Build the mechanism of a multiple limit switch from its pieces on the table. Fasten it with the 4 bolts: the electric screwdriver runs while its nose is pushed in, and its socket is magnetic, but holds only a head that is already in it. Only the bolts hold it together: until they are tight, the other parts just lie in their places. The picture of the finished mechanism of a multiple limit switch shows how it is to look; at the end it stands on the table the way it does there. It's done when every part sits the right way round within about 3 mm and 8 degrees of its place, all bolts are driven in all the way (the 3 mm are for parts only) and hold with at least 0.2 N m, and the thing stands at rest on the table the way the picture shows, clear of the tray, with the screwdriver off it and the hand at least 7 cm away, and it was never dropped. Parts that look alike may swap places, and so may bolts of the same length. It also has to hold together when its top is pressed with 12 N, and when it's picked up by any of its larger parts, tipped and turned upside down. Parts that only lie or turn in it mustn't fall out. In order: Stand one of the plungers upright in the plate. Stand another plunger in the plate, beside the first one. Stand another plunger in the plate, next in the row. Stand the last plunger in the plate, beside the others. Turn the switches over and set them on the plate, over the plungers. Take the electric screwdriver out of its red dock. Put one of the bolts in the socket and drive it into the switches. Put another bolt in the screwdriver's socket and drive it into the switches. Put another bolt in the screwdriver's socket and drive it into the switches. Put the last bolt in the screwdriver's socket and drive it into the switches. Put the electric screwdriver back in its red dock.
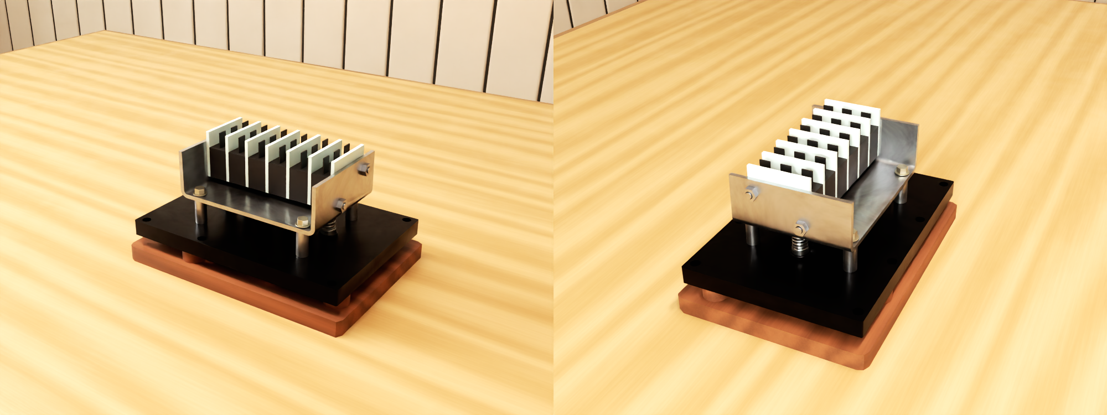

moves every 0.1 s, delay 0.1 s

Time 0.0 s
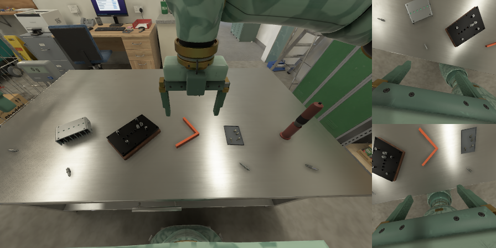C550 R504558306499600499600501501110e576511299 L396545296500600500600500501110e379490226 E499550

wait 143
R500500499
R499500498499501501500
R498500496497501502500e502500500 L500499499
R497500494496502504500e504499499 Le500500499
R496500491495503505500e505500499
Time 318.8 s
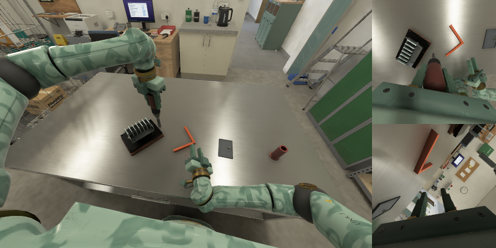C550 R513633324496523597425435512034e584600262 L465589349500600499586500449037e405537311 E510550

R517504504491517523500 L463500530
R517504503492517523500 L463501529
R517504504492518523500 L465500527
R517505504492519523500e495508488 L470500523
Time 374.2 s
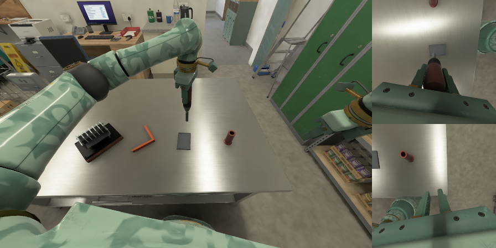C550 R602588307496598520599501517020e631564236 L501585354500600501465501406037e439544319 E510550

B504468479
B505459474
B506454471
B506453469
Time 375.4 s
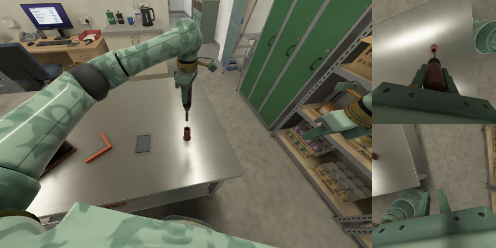C550 R602587307496598520599501517020e632564236 L501585354500600501465501406037e440544319 E510550

hold
hold
hold
hold
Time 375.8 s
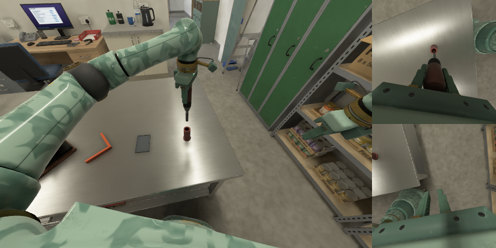C550 R602587307496598520599501517020e631564236 L501585354500600501465501406037e439544319 E510550

hold
hold
hold
hold
hold
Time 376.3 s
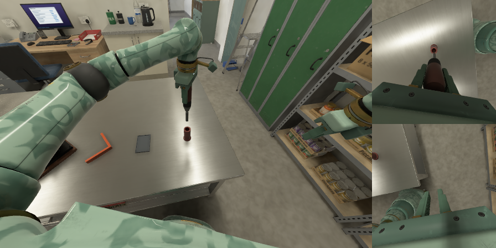C550 R602587307496598520599501517020e631564236 L501585354500600501465501406037e439544319 E510550

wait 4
L500500499
L500504499
L501509499
L503514500
L503518500
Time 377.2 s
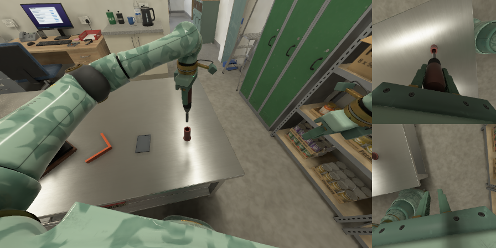C550 R602587307496598520599501517020e631564236 L502588354500600501465501406037e440547319 E510550

L503519499500501500500
L501517499
L500512499
L500507499
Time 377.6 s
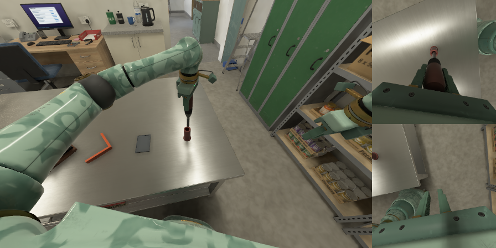C550 R602587307496598520599501517020e631564236 L503596354500600500464500407037e441551318 E510550

hold
L500499499
hold
hold
hold
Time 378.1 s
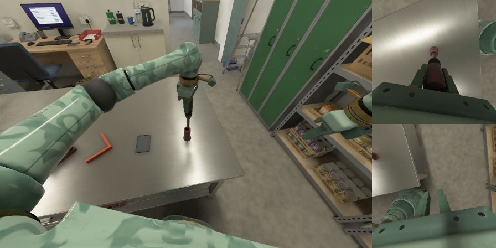C550 R602587307496598520599501517020e631564236 L503598354500600501464500407037e441553318 E510550

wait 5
L499500499
L497505499
L497511499
L498516500
L499520500
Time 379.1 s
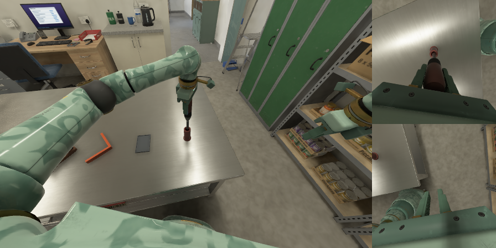C550 R602587307496598520599501517020e631564236 L502601354500600500464500407037e440555318 E510550

L500520499
L500520499
L500520500
L500520500
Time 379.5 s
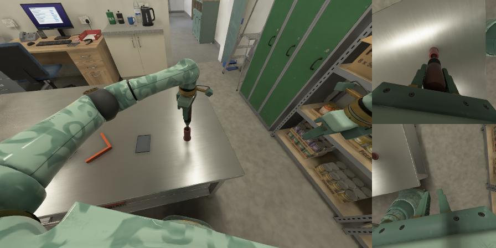C550 R602587307496598520599501517020e631564236 L502611354500600500464500407037e440561316 E510550

L500519499
L499517499
L499512499
L500507499
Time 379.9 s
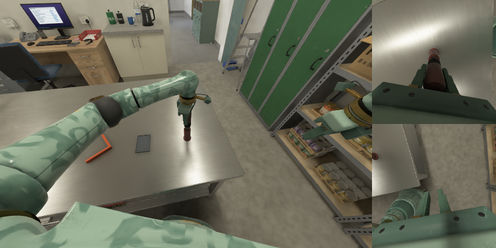C550 R602587307496598520599501517020e631564236 L502621354500600500464500407037e441566315 E510550

L500505499
L500503499
hold
hold
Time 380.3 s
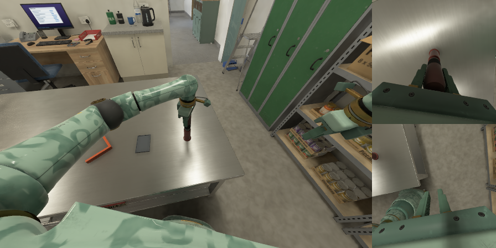C550 R602588307496598520599501517020e631564236 L502623354500600501464501407037e441567314 E510550

hold
hold
L500502499499500500527
hold
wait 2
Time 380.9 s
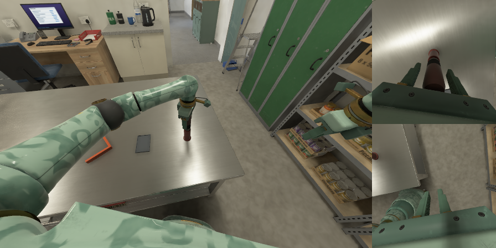C550 R602588307496598520599501517020e631564236 L502624354500600500464500407064e442567314 E510550

L499498499
L499494499
L499488500
L500481499
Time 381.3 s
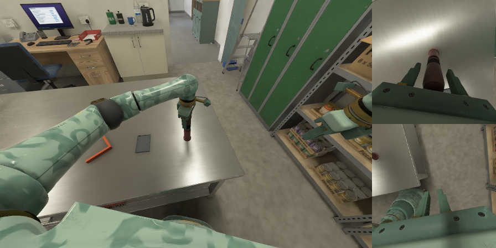C550 R602587307496598520599501517020e631564236 L502622354500600500464500407064e441567314 E510550

L500475499
L500469499
L499467499
L499469499
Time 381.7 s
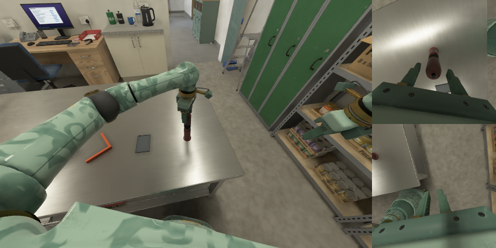C550 R602587307496598520599501517020e631564236 L502609354500600501464500407064e440559317 E510550

L499472499
L500479500
L500486500
L500493499
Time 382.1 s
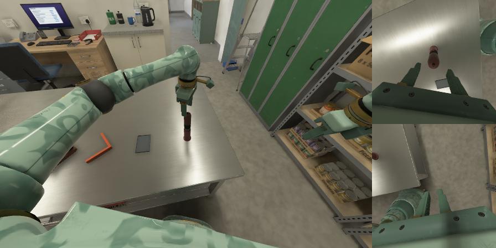C550 R602587307496598520599501517020e631564236 L502600354500600500464500407064e439554318 E510550

hold
hold
hold
hold
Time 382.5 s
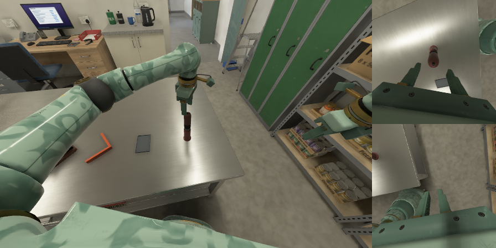C550 R602587307496598520599501517020e631564236 L502599354500600500464500407064e439553318 E510550

hold
hold
hold
hold
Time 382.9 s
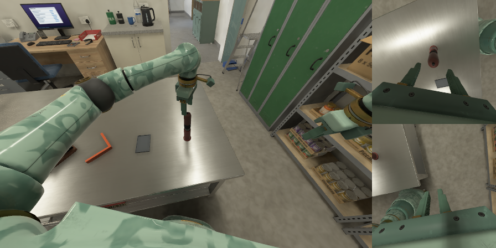C550 R602587307496598520599501517020e631564236 L502599354500600500464500407064e439553318 E510550

hold
hold
hold
hold
hold
L500499500
done
